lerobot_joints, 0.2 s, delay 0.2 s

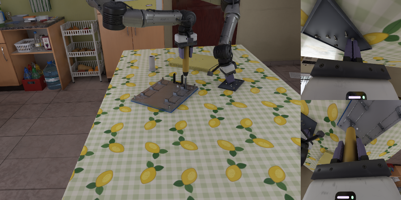R joints 79 10 -95 92 79 -83 -84, 473 52 200, 0 0 -100, -21 -98 0, 31. L joints 77 38 -123 86 61 -62 -45, 525 315 21, 12 31 -94, -93 36 0, 2. Torso joints 392. Base. Camera 1434 -613 571, -80 38 -47, 46 89 -6
{"right_j1.pos": 79.0, "right_j2.pos": 9.6, "right_j3.pos": -95.2, "right_j4.pos": 92.2, "right_j5.pos": 78.9, "right_j6.pos": -83.4, "right_j7.pos": -83.8, "right_grip.pos": 33, "left_j1.pos": 76.5, "left_j2.pos": 37.6, "left_j3.pos": -122.6, "left_j4.pos": 85.9, "left_j5.pos": 61.1, "left_j6.pos": -61.6, "left_j7.pos": -45.2, "left_grip.pos": 2, "t1.pos": 392.1, "forward.pos": 0.0, "left.pos": 0.0, "turn_left.pos": 0.0}

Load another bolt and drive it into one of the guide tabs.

{"right_j1.pos": 78.4, "right_j2.pos": 9.7, "right_j3.pos": -95.5, "right_j4.pos": 92.1, "right_j5.pos": 78.4, "right_j6.pos": -82.9, "right_j7.pos": -83.8, "right_grip.pos": 0, "left_j1.pos": 78.6, "left_j2.pos": 38.9, "left_j3.pos": -123.2, "left_j4.pos": 88.8, "left_j5.pos": 61.8, "left_j6.pos": -61.9, "left_j7.pos": -44.5, "left_grip.pos": 0, "t1.pos": 392.6, "forward.pos": 0.0, "left.pos": 0.0, "turn_left.pos": 0.0}
